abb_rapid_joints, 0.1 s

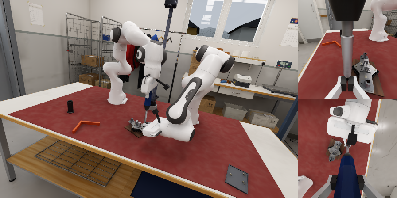R joints 39 17 7 99 -2 65 -43, 510 95 313, 0 0 -100, 100 0 0, 34. L joints -19 35 28 126 71 69 26, 511 104 123, -22 -96 -18, -98 22 0, 3. Camera 1262 304 576, -90 -25 -35, -31 94 13
T_ROB_R: MoveAbsJ [39.5,17.0,6.6,98.7,-2.1,64.7,-43.3], vmax, fine, tool0;
T_ROB_R: g_MoveTo 34.2;
T_ROB_L: MoveAbsJ [-19.2,35.2,28.1,125.9,71.4,69.3,25.9], vmax, fine, tool0;
T_ROB_L: g_MoveTo 2.6;

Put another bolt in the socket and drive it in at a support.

T_ROB_R: MoveAbsJ [39.4,17.0,6.6,98.9,-2.1,64.4,-43.4], vmax, fine, tool0;
T_ROB_R: g_MoveTo 24.2;
T_ROB_L: MoveAbsJ [-19.3,35.0,28.2,126.0,71.5,69.5,26.0], vmax, fine, tool0;
T_ROB_L: g_MoveTo 0.2;
